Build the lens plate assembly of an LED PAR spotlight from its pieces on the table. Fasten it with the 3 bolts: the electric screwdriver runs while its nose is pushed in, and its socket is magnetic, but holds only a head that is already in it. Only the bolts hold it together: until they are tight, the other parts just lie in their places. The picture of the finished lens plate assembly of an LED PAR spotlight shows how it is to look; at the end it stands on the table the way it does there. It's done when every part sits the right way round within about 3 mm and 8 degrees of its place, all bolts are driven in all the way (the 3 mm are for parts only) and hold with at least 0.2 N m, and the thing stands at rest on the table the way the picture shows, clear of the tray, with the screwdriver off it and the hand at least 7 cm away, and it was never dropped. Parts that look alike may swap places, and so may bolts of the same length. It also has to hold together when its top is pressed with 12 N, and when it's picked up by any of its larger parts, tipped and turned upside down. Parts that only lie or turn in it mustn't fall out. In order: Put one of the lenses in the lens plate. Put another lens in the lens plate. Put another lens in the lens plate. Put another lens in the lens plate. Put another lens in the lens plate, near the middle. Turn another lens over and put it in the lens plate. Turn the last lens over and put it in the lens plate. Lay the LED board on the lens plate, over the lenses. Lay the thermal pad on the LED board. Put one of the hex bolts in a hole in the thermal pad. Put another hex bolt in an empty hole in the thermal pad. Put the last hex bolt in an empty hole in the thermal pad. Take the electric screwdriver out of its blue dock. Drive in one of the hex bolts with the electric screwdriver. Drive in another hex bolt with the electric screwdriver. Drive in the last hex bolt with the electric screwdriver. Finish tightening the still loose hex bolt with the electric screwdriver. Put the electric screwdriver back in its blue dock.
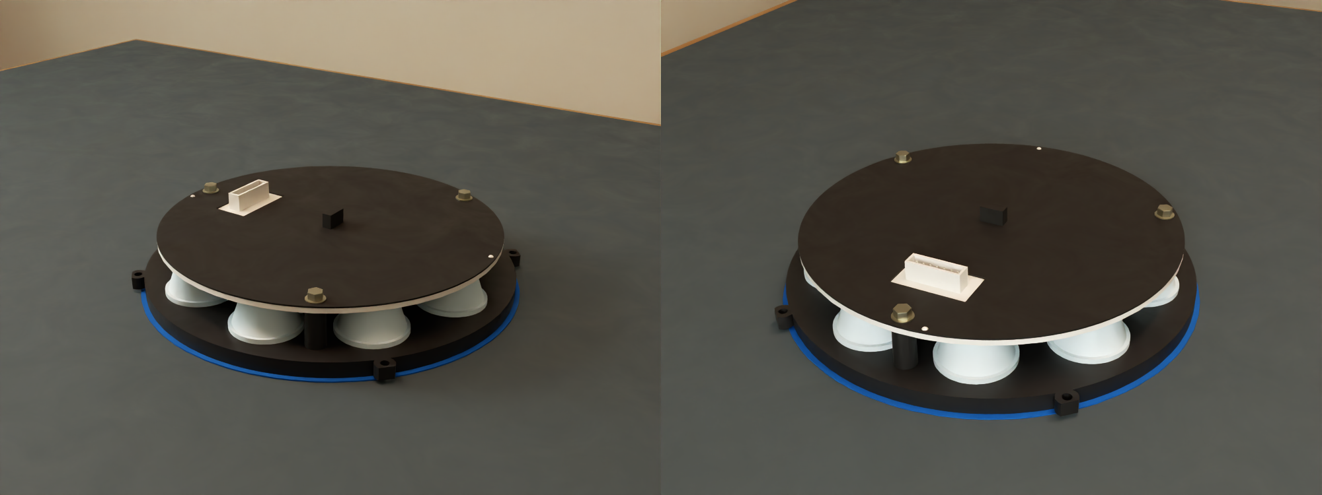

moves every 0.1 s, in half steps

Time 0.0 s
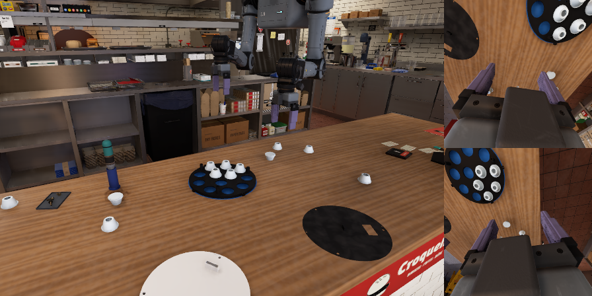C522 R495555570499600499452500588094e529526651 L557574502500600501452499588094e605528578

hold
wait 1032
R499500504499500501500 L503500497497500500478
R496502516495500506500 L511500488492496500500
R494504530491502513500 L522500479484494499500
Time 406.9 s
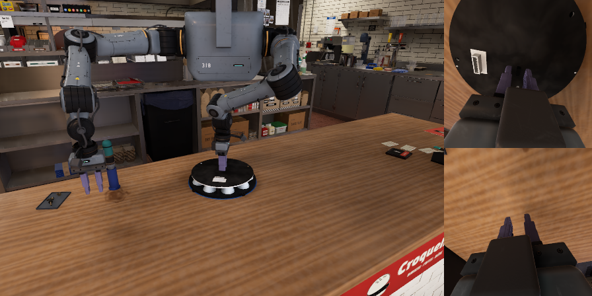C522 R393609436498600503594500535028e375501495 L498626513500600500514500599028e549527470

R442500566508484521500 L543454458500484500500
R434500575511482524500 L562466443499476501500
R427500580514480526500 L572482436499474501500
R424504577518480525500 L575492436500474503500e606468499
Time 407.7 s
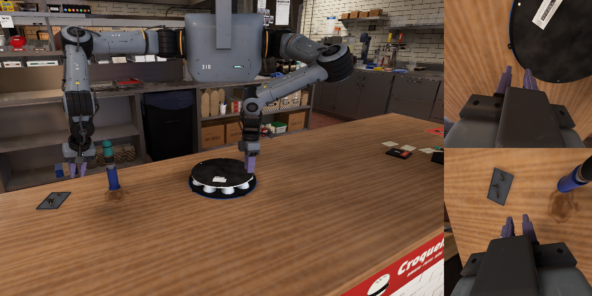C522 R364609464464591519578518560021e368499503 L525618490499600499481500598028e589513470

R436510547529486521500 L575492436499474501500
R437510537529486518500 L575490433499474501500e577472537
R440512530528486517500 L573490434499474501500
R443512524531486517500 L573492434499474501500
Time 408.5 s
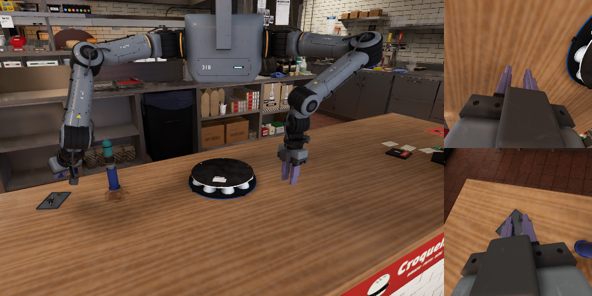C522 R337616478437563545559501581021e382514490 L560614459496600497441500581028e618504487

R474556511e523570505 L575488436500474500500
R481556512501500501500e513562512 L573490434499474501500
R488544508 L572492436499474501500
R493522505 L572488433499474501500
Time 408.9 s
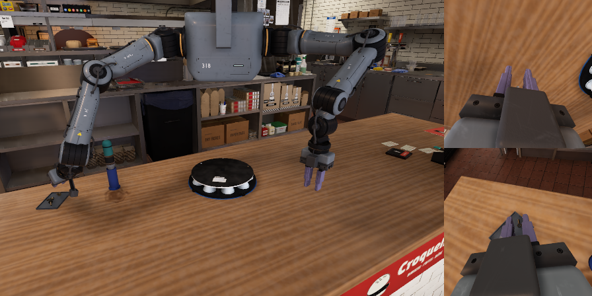C522 R333627480435560547558499582021e386527491 L576612445496600496426500568028e622501491

R499508499 L573490431499472501500
L568492440499474501500
L560492449499478501500
L546494461500484500500
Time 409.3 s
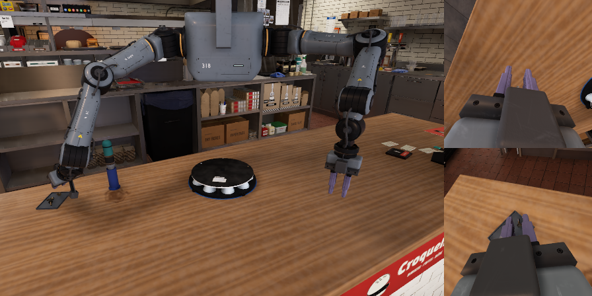C522 R333628480435560546557499582021e386528491 L589610433496600495416499554028e623502491

L530496473500488500500
L515498484
hold
hold
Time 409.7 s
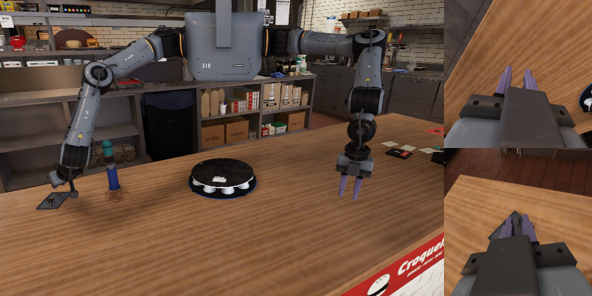C522 R333628480435560546557499582021e386528491 L595609428496600495412499548028e622502490

hold
hold
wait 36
R494510503500498500500
R487522505e501526511
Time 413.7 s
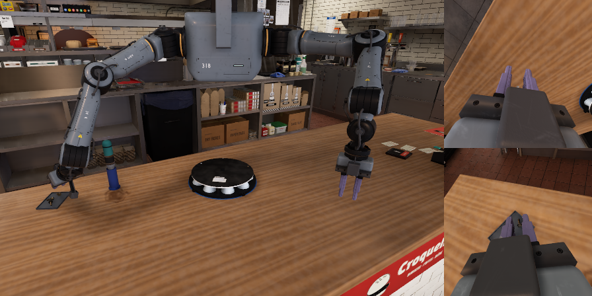C522 R332629480435560546557499582021e386528491 L595609428496600494412499548028e622502490

R486530506500498500500
R488532508500498500500
R493528502
R497520500e515528508
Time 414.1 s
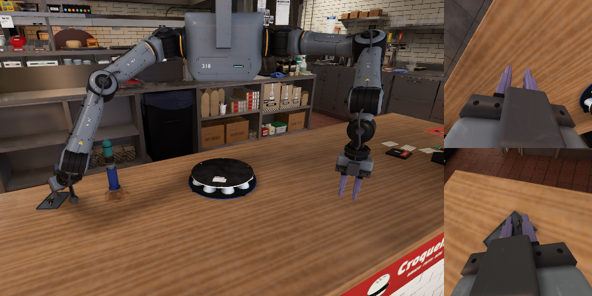C522 R330635482434560545556499583021e389536493 L595609428496600494412499548028e622502491

R499514499
R499508501 L500500500
R500506500
R501504499
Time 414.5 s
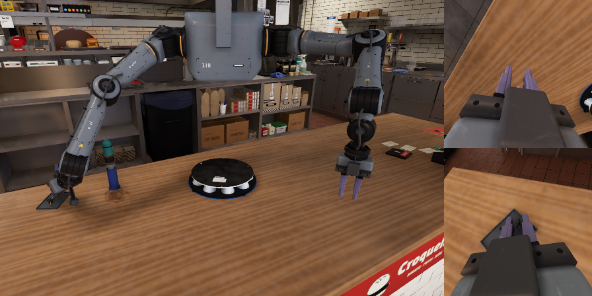C522 R329637482434560545556499583021e391539493 L595609428496600495412499548028e622502490

R500504500
R500504500
R500504500
R501506499
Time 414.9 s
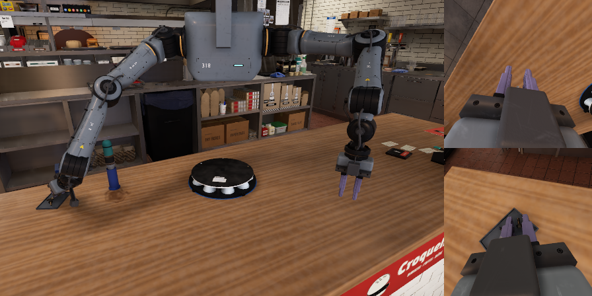C522 R330638481434560545556499583021e392540493 L595609428496600495412499548028e622502490

hold
hold
R499500501500500500479
hold
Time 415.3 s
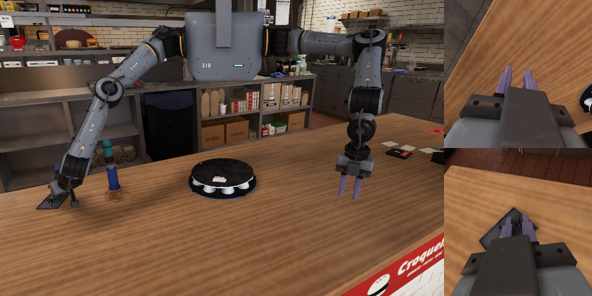C522 R330639481434560545556499583021e393541493 L595609428496600494412499548028e622502490

R500500500
hold
hold
hold
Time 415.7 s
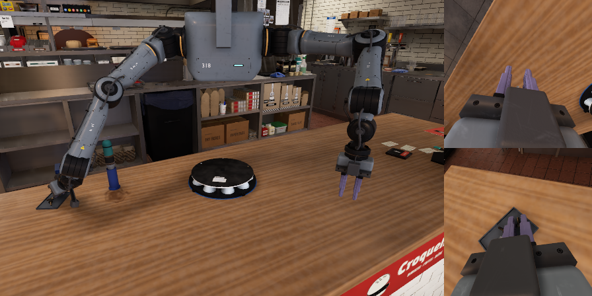C522 R330639481434560545556499583013e393541493 L595609428496600494412499548028e622502490

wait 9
R500498500
R500490500
R500476500
R503452500
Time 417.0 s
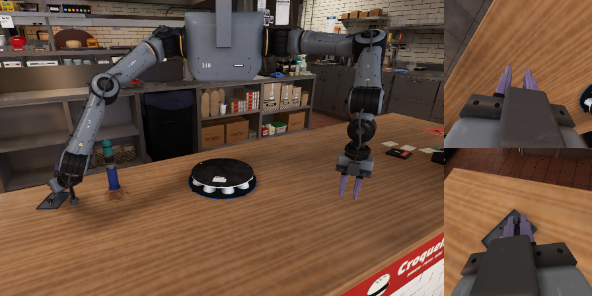C522 R330636481434560545556499583013e390537493 L595609428496600494412499548028e622502490

R510432495
R522418488501500499500
R539414478501498496500e467422497
R563436476501490490500e481424491
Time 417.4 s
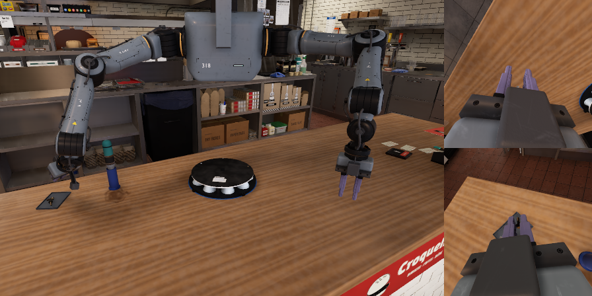C522 R336617478434562543554498584013e380521494 L595609428496600495412499548028e622502490

R587466476501484482500e492438488
R601490476500480479500
R602500471502480477500
R605502471502480477500
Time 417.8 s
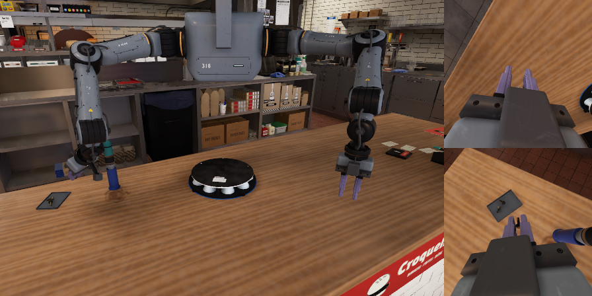C522 R358615472439572534539490591013e379511492 L595609428496600495412499548028e622502490

R605502474499480477500e516478482
R607500478499480477500e520470478
R607498484500480476500
R608498488500480476500
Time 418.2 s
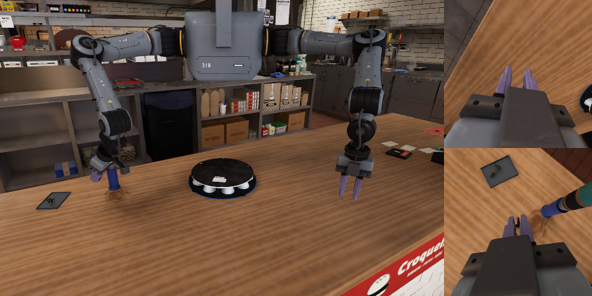C522 R381615468448582524522485596013e383507488 L595609428496600495412499548028e622502490

R607496489500480476500
R607498489500480476500e519490482
R606500491499480477500 Le500498500
R606498497500480479500
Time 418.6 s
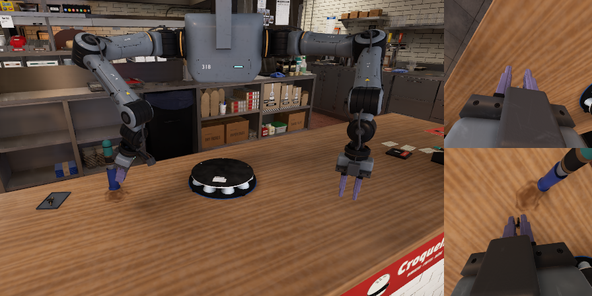C522 R405614466460590517504484599013e386505484 L595609428496600494412499548028e622502490

R610498498500480476500
R609502499500480476500
R608500504500480476500
R608498506500478476500
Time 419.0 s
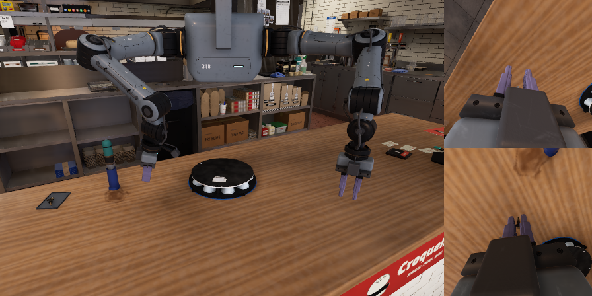C522 R426615466472595512488484598013e392505481 L595609428496600495412499548028e622501490

R609498508499478477500
R608500509499480477500
R608500512500480476500
R607500516500480476500
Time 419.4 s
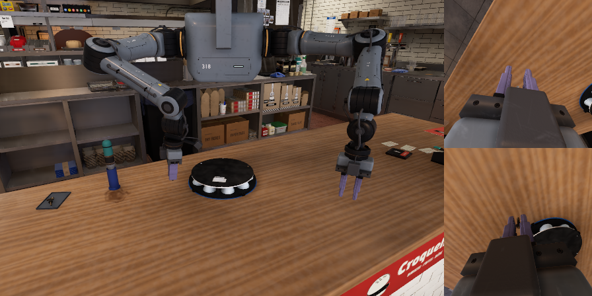C522 R453614468489599508468488594013e398508477 L595609428496600495412499548028e622501490

R606500523499480477500
R606498526499480477500
R605496528499480477500
R598502527500480479500
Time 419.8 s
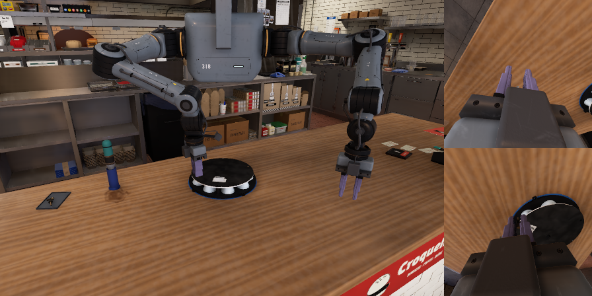C522 R476614474504600507452496588013e406512474 L595609428496600495412499548028e622501490

R589510524500480479500
R566526520501486484500
R540540512500494492500
R519542506
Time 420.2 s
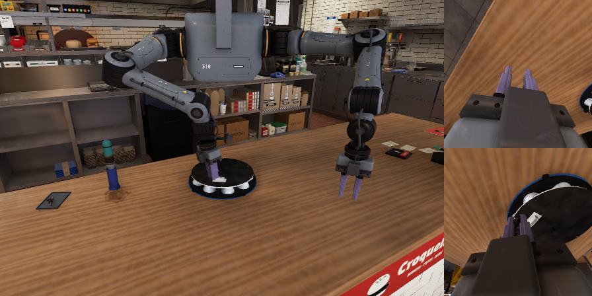C522 R489621478513599509445500583013e413518473 L595609428496600495412499548028e622501490

R507536501
R501522499
R500508500
hold
hold
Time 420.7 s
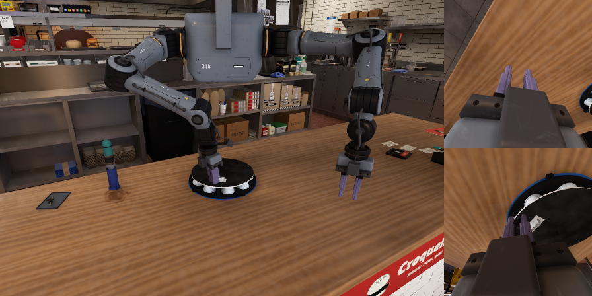C522 R489625478513599508445500583013e414522473 L595609428496600494412499548028e622501490

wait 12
R501502501
R503504506
R506506508503500500500
R508508510
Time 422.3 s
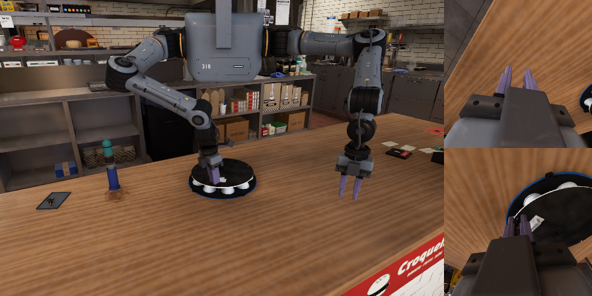C522 R490625479513599509445500583013e415522473 L595609428496600495412499548028e622501490

R507506507501500501500
R504506504
R503504503501500501500
R501504501
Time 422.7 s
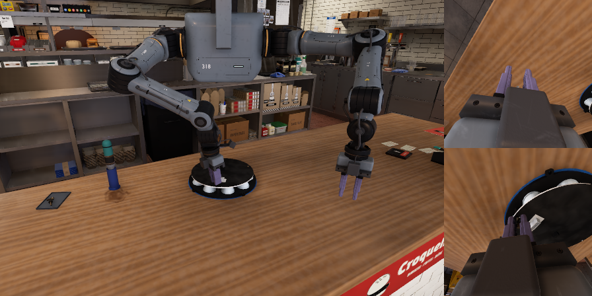C522 R491627480512599510445498583013e417523473 L595609428496600494412499548028e622501490

hold
R499502501
R499502501
R500502500
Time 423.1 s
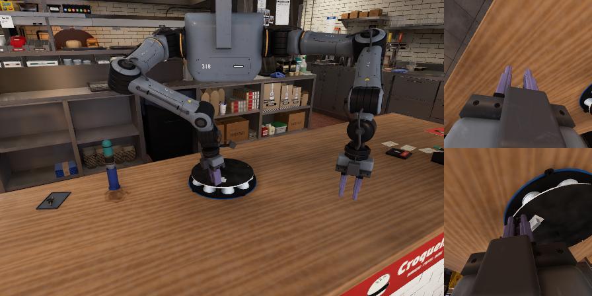C522 R491627480512599510445498583013e417524473 L595609428496600494412499548028e622501490

R503502500
R503502503
hold
R501500501501500499500
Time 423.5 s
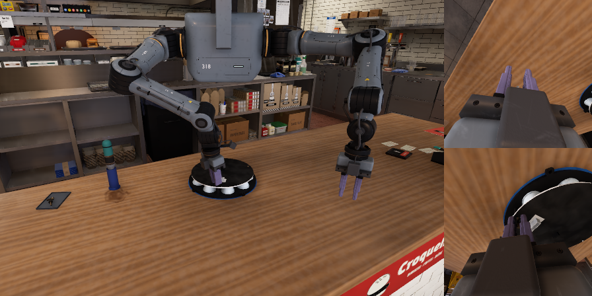C522 R491628480512599510445498583013e418524473 L595609428496600494412499548028e622501490

R500502500503500494500
R500502500504500493500
R499502499505500491500
R500502500507500490500
